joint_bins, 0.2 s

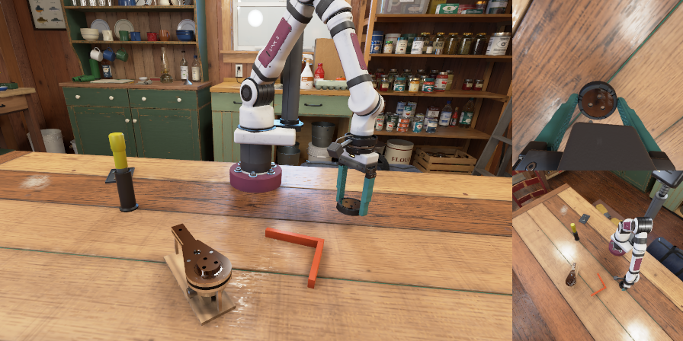R joints -50 31 121 -7 32 -84, 217 261 56, 0 1 -100, 82 57 1, 66. Camera 861 99 395, -92 -10 -38, -12 99 1

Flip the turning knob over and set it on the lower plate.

142 124 127 125 136 169 180
